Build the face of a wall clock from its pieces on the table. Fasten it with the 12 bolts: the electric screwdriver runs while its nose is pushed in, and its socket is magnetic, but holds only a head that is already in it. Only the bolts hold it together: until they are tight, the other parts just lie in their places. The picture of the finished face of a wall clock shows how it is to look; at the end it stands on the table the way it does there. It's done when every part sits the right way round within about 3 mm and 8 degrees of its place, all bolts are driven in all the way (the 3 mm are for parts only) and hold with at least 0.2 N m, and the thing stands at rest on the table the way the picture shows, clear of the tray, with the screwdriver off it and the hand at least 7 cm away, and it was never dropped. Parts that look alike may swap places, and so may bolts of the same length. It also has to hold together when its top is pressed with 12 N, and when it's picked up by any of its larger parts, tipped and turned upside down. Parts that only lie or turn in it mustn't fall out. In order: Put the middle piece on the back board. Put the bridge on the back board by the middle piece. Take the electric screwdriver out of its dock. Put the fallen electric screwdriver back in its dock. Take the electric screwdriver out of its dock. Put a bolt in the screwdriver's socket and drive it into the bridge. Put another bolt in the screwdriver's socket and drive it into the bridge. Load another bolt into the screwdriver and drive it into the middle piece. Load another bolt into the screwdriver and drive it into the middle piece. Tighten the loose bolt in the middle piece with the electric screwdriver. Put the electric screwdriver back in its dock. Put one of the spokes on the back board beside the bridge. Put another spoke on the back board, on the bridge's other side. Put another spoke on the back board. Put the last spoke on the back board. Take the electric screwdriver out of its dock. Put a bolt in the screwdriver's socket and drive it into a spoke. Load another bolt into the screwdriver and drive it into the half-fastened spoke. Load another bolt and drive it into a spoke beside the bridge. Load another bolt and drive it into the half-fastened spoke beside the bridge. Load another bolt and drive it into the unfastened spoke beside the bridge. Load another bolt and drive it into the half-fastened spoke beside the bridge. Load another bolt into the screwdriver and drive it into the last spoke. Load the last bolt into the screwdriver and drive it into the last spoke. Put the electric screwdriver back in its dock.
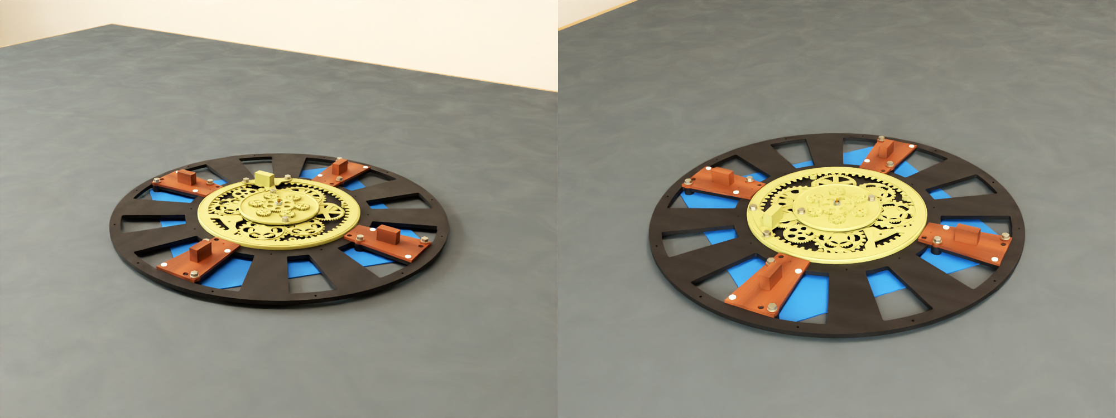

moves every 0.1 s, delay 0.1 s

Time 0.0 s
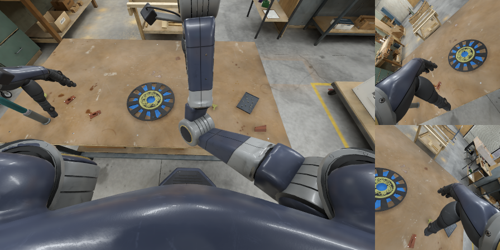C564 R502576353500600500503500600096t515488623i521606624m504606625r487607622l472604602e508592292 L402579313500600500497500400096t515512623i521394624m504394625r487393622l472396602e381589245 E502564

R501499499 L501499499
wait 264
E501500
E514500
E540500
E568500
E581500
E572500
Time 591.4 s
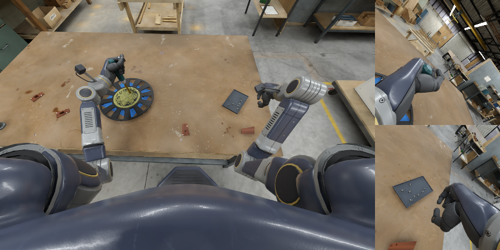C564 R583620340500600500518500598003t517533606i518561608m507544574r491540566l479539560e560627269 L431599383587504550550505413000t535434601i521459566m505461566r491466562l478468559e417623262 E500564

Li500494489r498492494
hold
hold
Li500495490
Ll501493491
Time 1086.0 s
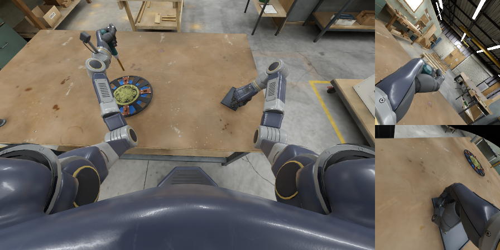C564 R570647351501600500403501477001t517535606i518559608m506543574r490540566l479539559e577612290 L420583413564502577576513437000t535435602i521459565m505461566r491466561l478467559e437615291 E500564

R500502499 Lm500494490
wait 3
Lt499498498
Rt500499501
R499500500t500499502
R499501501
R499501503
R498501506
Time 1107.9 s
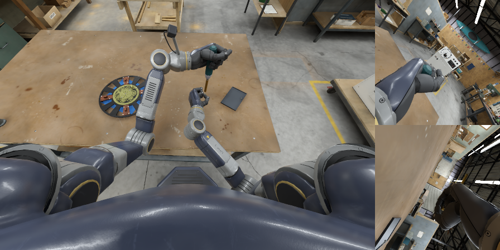C564 R523623354571521567431500572000t518541606i519553607m507545563r490543556l478542551e555630246 L536572344583504445445504417000t534435602i520459565m505461566r491466561l478468558e454616291 E500564

L498498496501507500500m500494490
Ll500492493
hold
hold
hold
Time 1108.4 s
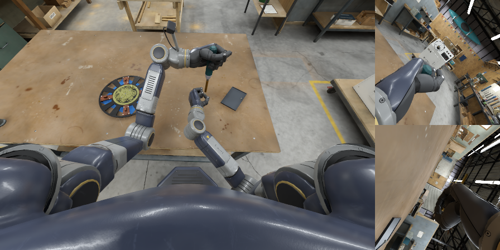C564 R523623354571521567431500572000t518541606i519553607m507545563r490543556l478542551e555630246 L534571343576504436435504424000t535435602i520459565m505461566r491466561l478467559e455614294 E500564

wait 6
Lm501494490
hold
hold
hold
hold
Lm500494490l501492492
hold
hold
Ll500492492
R500499501500499500500
R501497503500496500500 Lm499494490
R501496504501495500500
R501496503501495500500 Lt499498498
R501497501500496500500
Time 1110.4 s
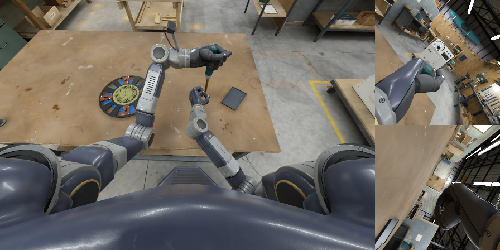C564 R523622355568521570428500569000t518541606i519553607m507545563r490543556l478542551e555630245 L534572343576504436436504424000t535435602i520459565m505461566r491466561l478467559e455614294 E500564

R501498500
hold
hold
Lm500494490
Lt499499500
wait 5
R499498498
Lm501494490
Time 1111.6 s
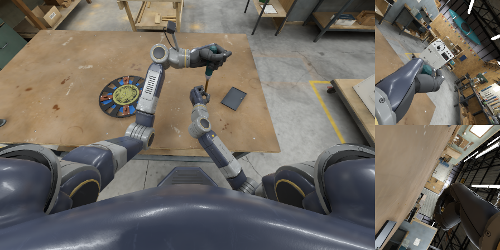C564 R523621356565521573426500567000t518541606i519553607m507545563r490543556l478542551e555630244 L534572343576504436436504424000t534435602i520459565m505461566r491466561l478467559e455614294 E500564

R499497498
R500497498500499500500
R500497497500498500500
R500498498500496500500
R500498499500494500500 Lt500499499r499489493
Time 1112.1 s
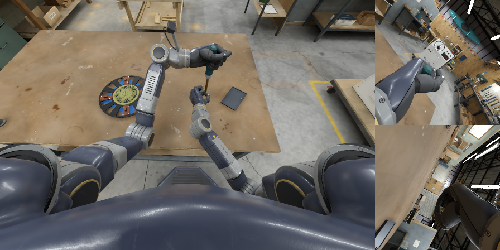C564 R523620355563521575423500564000t518541606i519553607m507545563r490543556l478542551e556630242 L534571343577504436436504424000t534435602i520459565m506461566r491466561l478467559e455614294 E500564

R501499499500492500500 Li500495491m500494490
R501499499500490500500
R500500499500498500500
R499500499500509500500t501512493 Lm499494490
R498500500500516500500
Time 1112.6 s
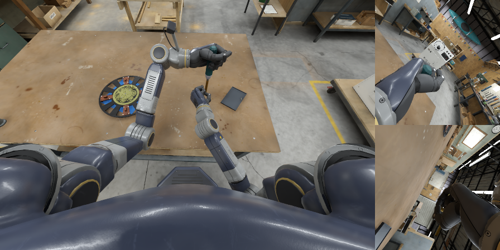C564 R523620356560522577421500561000t518541606i519553607m507545563r490543556l478542551e555630241 L534572343576504436436504424000t535435602i520459565m505461566r491466561l478467559e454614294 E500564

R499499501501518500500 Lt500498499
R500498499501508500500
R500499498500495500500
R501499498500492500500 Li501495491
hold
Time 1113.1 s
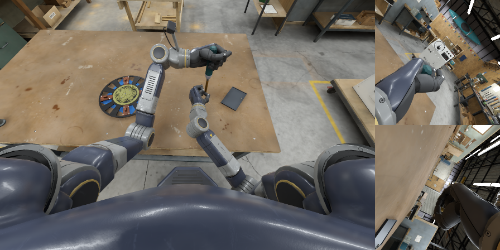C564 R523620355566521572427500568000t518541606i519553607m507545563r490543556l478542551e555630246 L534572343576504436436504424000t535435602i520459565m505461566r491466561l478467559e455614294 E500564

R500499499
Lm500494490
hold
Lt499498499
Lr499489494
hold
R500501499500499500500
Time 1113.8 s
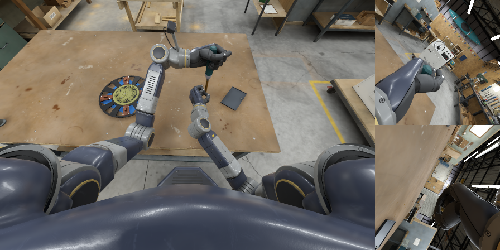C564 R523620356565521573426500567000t518541606i519553607m507545563r490543556l478542551e555630244 L534571343576504436436504424000t535435602i520459565m505461566r491466561l478467559e455614294 E500564

R500501499500498500500
Lm501494490
hold
hold
hold
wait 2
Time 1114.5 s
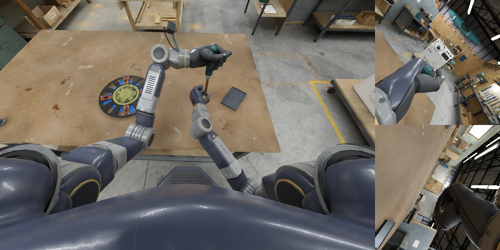C564 R523620356564521574424500566000t518541606i519553607m507545563r490543556l478542551e556630243 L534572343576504436436504424000t535435602i520459565m506460566r491466562l478467559e455614294 E500564

Lm500494490
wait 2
Rt500508495i502491493
Rt500502499i500498499 Lm499494490
Rt500499500i500501500
Rt500497500i500503500
Rt501496500i500504500
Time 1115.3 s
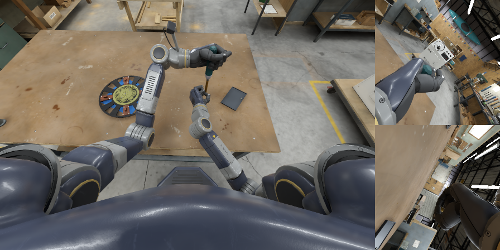C564 R523621356564521574424500566000t518540606i519553607m507545563r490543556l478542551e556630243 L534571343577504436436504424000t535435602i520459565m505461566r491466561l478467559e455614294 E500564

Rt500494500i499507500m500500502r500499501l500499501
Rt500494501i499507500m500499506r500499502
Rm500498507r500498506l501498505
Rm499499507r500499504l501499504
Rt500499500i500501501m499500505r500499507
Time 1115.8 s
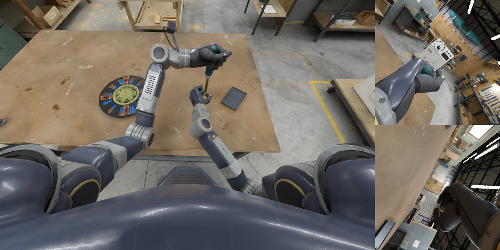C564 R523621356564521574424500565005t518533606i518562607m507543568r490542558l478540553e556630243 L534571343576504436436504424000t535435602i520459565m505461566r491466561l478467559e455614294 E500564

Rm500501504r500499505l501500504 Lm500494489
Rr500499503l501499504
R499499498m500500501r500500502
R497500495
R497501490
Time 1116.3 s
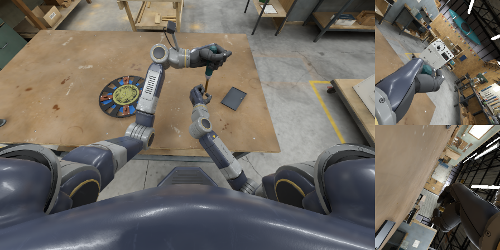C564 R523620355564521574424500566007t518532606i518563608m506544574r490540565l479539559e556630243 L534572343576504436436504424000t535435602i520459565m505461566r491466561l478467559e455614294 E500564

R501502481 L498497500
R507502477500502502500t500503500i500498500 L495494501m501494490
R515501482500506507500t500505498i500495498m500500499r500500499 L487493504501498501500r498490493
R521501491499511513500t500510495i501490495m500500497r500500497l500500498 L477495506501495501500t499499498
R525501502498515517500t501514493i502487493m500500497 L464500509500491500500
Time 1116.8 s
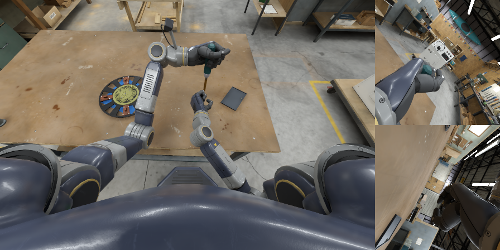C564 R526622347566525571427496568003t518534606i518561608m506543574r490540566l479539559e557629235 L532570344577504437437504423000t535435602i520459565m506461566r491466561l478467559e453613295 E500564

R526500508498517519500i502490495m500500497r500500497l501500497 L455504510500488500500
R527500510498518520500t501507497i501494498m500500497r500500497 L451505510501487500500m500494490
R528501510497517520500t500494503i499505504m500500499r500500499l501500499 L452505509501487500500
R529501510497517520500m500500502r500500502l500500502 L453506508500487501500t500499500r499489494
R529501510498517521500t499494503r500499503 L453506509500487501500
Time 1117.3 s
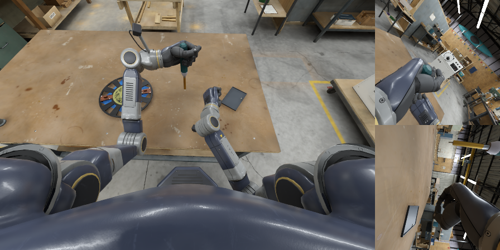C564 R541624350570552548456479587000t518541604i519554605m506543569r490540562l480539556e555630242 L509572350589504455455505411000t534435601i520459565m506461566r490466561l478467559e446619287 E500564

R529502511498518521500m500500502r500500502 L452506509501488500500
R528503510498518520500m500500502r500500502l500500502 L452506509501488501500m499494490
R527503510498517520500m500500502 L453505509500487501500t499498500
R527504510498517520500m500500502 L453505509500487500500
R527504509498517520500 L453504509500487500500
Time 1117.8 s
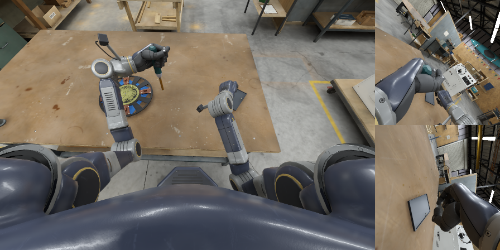C564 R556627355556579524497473596000t517535607i519558608m506543573r491540566l479539559e554630255 L483576357598504479479504402000t535435602i520459565m505461566r490466561l478467559e441622281 E500564

R527505509497517520500 L453505509500487501500
R527506509498517520500 L454505509500487501500
R527507509498517520500 L454506510500487501500r499489494
R527510508498517520500 L454506510501487501500m500494490
R526514506498515518500 L454506510501487501500
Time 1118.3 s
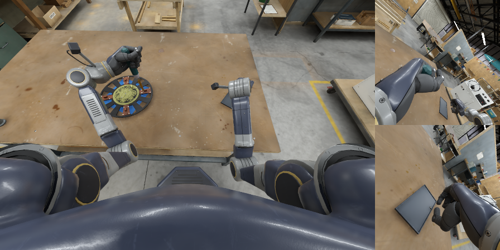C564 R569631360527596506537484592001t517535607i518558608m506543574r490540566l479539559e555627267 L457580364600504504504504400000t534435602i520459565m505461566r490466561l478467559e437623278 E500564

R524520504499512515500 L454506509500487501500t500498498l500492491
R521521502499510511500 L454505509500487500500
R515516500499507507500 L454505510500487500500
R509509500500504504500 L455505510499487501500l500492492e488496502
R504504500 L455505509500486501500
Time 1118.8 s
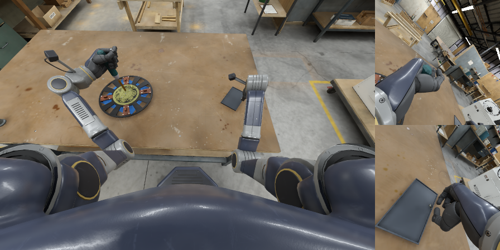C564 R580641362502600500558499581001t517535607i518558608m506543574r490540566l479539559e557626272 L431583371596503528528504404000t535434602i520459565m505461566r490466561l478468558e432622279 E500564

L456506509500486501500m501494490
R500500498500500500500 L458508509500488501500
L464511508500490500500
L475515505499494500500
L485516503m500494490
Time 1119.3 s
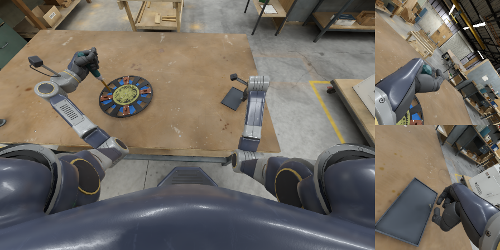C564 R581642362500600500559500580001t517535607i518558608m506543574r490540566l479539559e557626272 L407588377587504549549504413000t535434602i520459565m506461566r491466561l478468558e427620280 E500564

L492511501
L496506500
L499502499t499499499
L501500499
hold
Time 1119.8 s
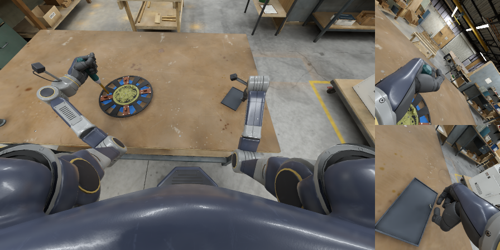C564 R581642362500600500559500580001t517535607i518558608m506543574r490540566l479539559e557626271 L402594378586504550550503414000t535434601i520459565m506461566r491466561l478468558e426619280 E500564

Lm499494490r499489493
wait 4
Lm500494490l501492492
Lt499499500
Lr499489494
hold
hold
Lt500498499
Li501494492
hold
Ll500492493
hold
hold
hold
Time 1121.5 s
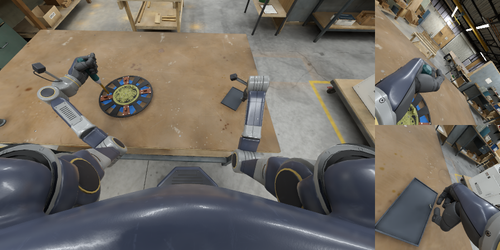C564 R581642362500600500559500580001t517535607i518558608m506543574r490540566l479539559e557626271 L402595378586504550550503414000t534435602i521459565m505461566r491466561l478467559e426619280 E500564

hold
Li500495491
Lm501494490
hold
hold
hold
Lm500494490
hold
hold
hold
Lt499498498i501495491
hold
Lm499494490l500492492
Lt499499499
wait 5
Lt500499500l501492492
Lm500494490
L500498499
L499498498
L500499498
L501500498l500492492
L501501499
L501502499
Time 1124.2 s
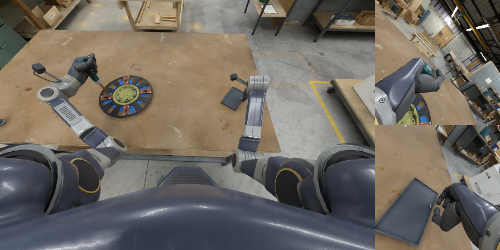C564 R581642362500600500559500580001t517535607i518558608m506543574r490540566l479539559e557626271 L402595378586504550550503414000t535435602i521459565m505461566r491466561l478467559e426619280 E500564

L501503499
L501503499
L500502499i500495490
hold
Lm501494490
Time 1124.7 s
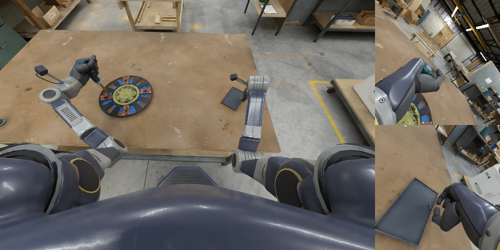C564 R581642362500600500559500580001t517535607i518558608m506543574r490540566l479539559e557626272 L402597378586504550550503414000t535435602i520459565m505461566r491466561l478467559e426619280 E500564

L501500499
Lt499498499r498489494
hold
L500500499m500494490
Li501495491
hold
hold
Lt500498498
Lm499494490
Lr499489494
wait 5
Lt499499500
hold
Lm500494490
hold
hold
hold
Lr499490493
hold
L500501499
L500504499
L500507498r499489494
L500507498
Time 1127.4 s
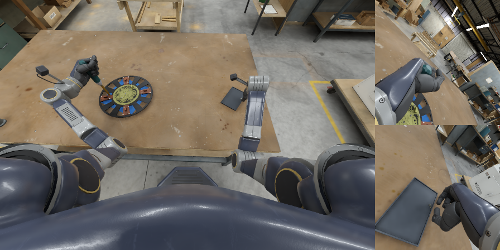C564 R581642362500600500559500580001t517535607i518558608m506543574r490540566l479539559e557626272 L402597379586504550550504414000t534435602i521459565m505461566r491466561l478467559e426619280 E500564

L499508499
L499508500
Lt499498499
hold
L498507499499500499500
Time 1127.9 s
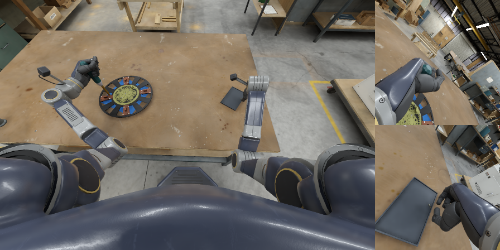C564 R580642363500600500559500580001t517535607i518558608m506543574r490540566l479539559e557626272 L402598379586505551550504414000t534435602i521459565m505460566r491466561l478467559e426619280 E500564

R499499500
hold
Lt500498498
hold
Li500495491
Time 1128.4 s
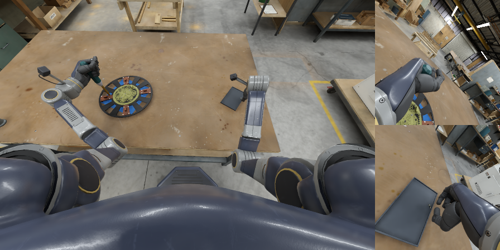C564 R580642363500600500559500580001t517535607i518558608m506543574r490540566l479539559e557626272 L402598379586506551550504414000t535434602i521459565m505460566r491466561l478467559e426619280 E500564

Lt499499499
hold
hold
L499506499
hold
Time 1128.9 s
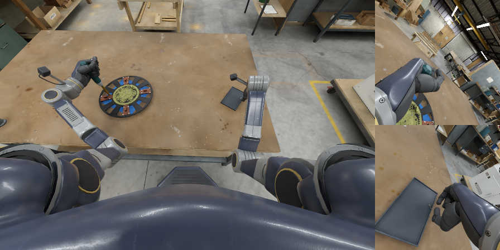C564 R580642363500600500559500580001t517535607i518558608m506543574r490540566l479539559e557626272 L402598379586505551550504414000t534435601i520459565m505460566r491466561l478467559e426619280 E500564

hold
hold
Ll499493491
hold
Lt500499500
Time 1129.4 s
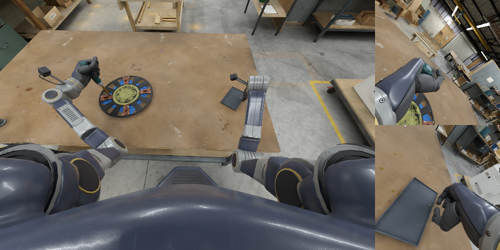C564 R580642363500600500559500580001t517535607i518558608m506543574r490540566l479539559e557626272 L402599379586505551550504414000t534435601i520459565m505461566r491466561l477468558e426619280 E500564

hold
Ll500492492
hold
hold
Ll500492491
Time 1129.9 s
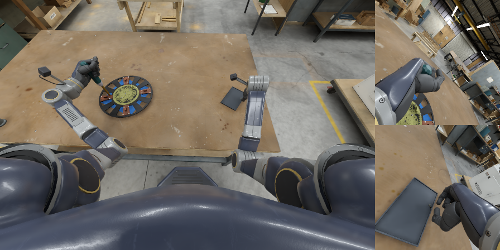C564 R580642363500600500559500580001t517535607i518558608m506543574r490540566l479539559e557626272 L402599379586505551550504414000t535435602i520459565m505461566r491466561l478468558e426619280 E500564

hold
Lt499498499
Ll501492492
Lr498490494
hold
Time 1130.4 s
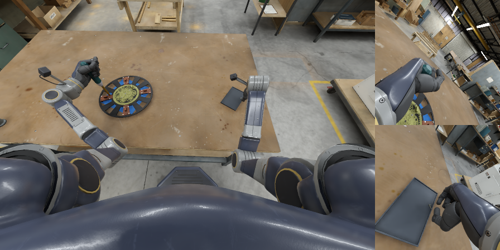C564 R581642362500600500559500580001t517535607i518558608m506543574r490540566l479539559e557626272 L402599379586505551550504414000t534435602i520459565m505461566r491466561l478467558e426619280 E500564

hold
hold
hold
hold
Lt500498498
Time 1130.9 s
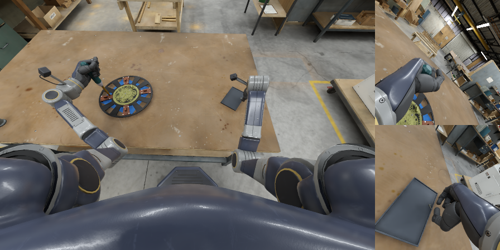C564 R581642362500600500559500580001t517535607i518558608m506543574r490540566l479539559e557626272 L402599379586505551550504414000t534435602i520459565m505461566r490466561l478467558e426620280 E500564

Ll500492492
Li501495491
hold
hold
hold
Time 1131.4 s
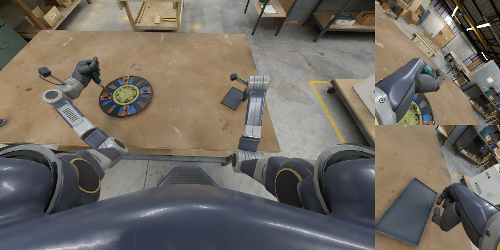C564 R581642362500600500559500580001t517535607i518558608m506543574r490540566l479539559e557626272 L402599379586505551550504414000t535434601i521459565m505460566r490466562l478467559e426620280 E500564

L499503499
L499500499
L500498496502500501500t499499500m500494489
L504499489506500503500r499489493
L509500482510500506500
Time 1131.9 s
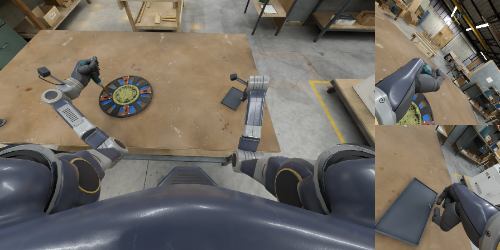C564 R581642362500600500559500580001t517535607i518558608m506543574r490540566l479539559e557626272 L403598377586505551550508414000t535435602i521459565m505460566r490466561l478467559e428620279 E500564

L513502477513500508500
L514505474515500510500
L515507473516500510500
L514508475514500509500
L511506480512500508500
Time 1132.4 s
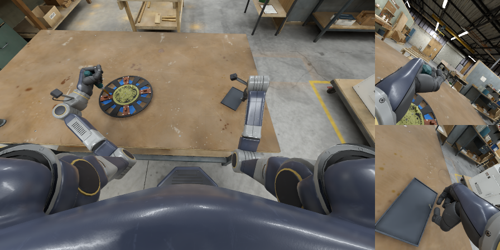C564 R581642362500600500559500580001t517535607i518558608m506543574r490540566l479539559e557626272 L410601365585505552547538420000t535435602i521459565m506460566r490466561l478467559e436626269 E500564

L508501485508500506500
L505494491504500503500r499489494
L502489497500500501500
L501488504497500499500
L501484511493500496500
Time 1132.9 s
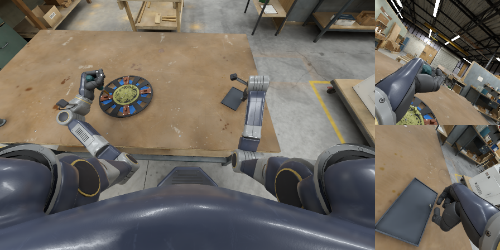C564 R581642362500600500559500580001t517535607i518558608m506543574r490540566l479539559e557626272 L413599361585506553545545423000t535435602i521459565m506460566r491466561l478467558e438627266 E500564

L501477519489500493500
L500472524486500492500t499498499
L500470526485500492500l500492492
L500474523487500493500
L500481516491499495500
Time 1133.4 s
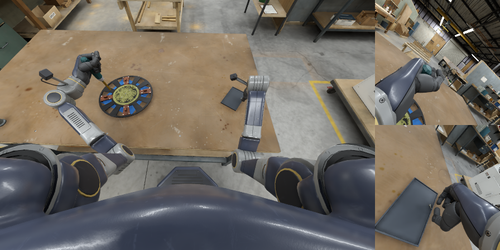C564 R581642362500600500559500580001t517535607i518558608m506543574r490540566l479539559e557626272 L413587373586505551549520415000t534435602i521459565m506460566r491466561l478467558e433624275 E500564

L500489508494499497500t500498498
L501494502
Li500494492
hold
hold
hold
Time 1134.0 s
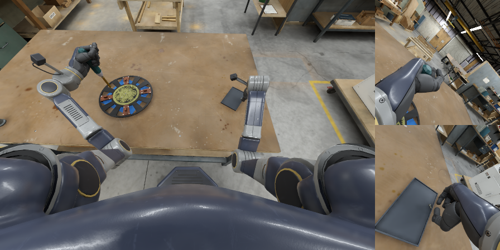C564 R581642362500600500559500580001t517535607i518558608m506543574r490540566l479539559e557626272 L413583377586505551550511414000t535434601i520459565m505460566r491466561l478467558e431621279 E500564

hold
Li501495491
Lt499499500
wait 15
Lt499499499
hold
hold
R502500499 Lm499494490
Lt500498499
hold
Lm500494490
R500499499
Li500495490
hold
hold
hold
hold
hold
Li501495491
hold
hold
Lm500494490
hold
hold
hold
hold
hold
Lt499499498
hold
hold
hold
hold
Rt500504500i500496500 Lt500499500
R500502500i500495500
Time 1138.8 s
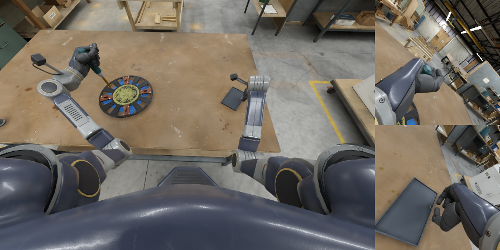C564 R581642362500600500559500580001t517535607i518558608m506543574r490540566l479539559e557626272 L413583377586505551550511414000t534435601i521459565m505460566r491466561l478467558e431621279 E500564

R500505501t500504500i500495500
R499508501t500503500i500495500 Lt500498500
R498510501501499501500t500503500i500497500
R499509500t500500499i500498499
R500507499t501506496i501493496m500500499r500500499l500501499 Lm501494490
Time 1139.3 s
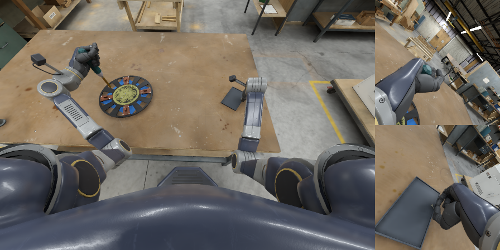C564 R580645363500600500559500581000t517540607i519553609m507543574r490540566l479539559e557626271 L413583377586505551550511414000t535435602i521459565m505460566r491466561l478467558e431621279 E500564

R501504499t502512492i502489492m500500497r500500497l500500497 Lr499490493
R501502500t503515490i503486490m500500497
Rm500500497r500500497l501500497 Lm500494490
R500500499m500500497r500500497
Rm500500497l501501498 Lr499489494
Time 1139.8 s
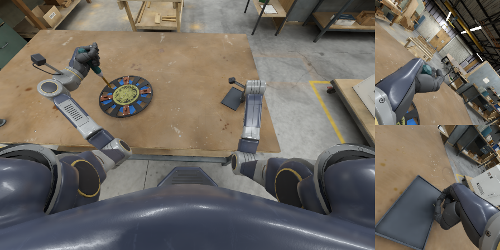C564 R580648363500600500559500581000t517541606i520551607m507543570r491540563l479539556e557627270 L413583377586505551550511414000t535435602i521459565m506460566r491466561l478467558e431621279 E500564

Rm500500497r500500497l500500498 Lt499498498
Rt502514491m500500497l500500498
R500501499t502512493i502490493m500500497r499500497l500500498
R499501500t502510495i502491495m500500497r499501498l500501498
R497501501t501508496i501493496m500501498 Lm499494490
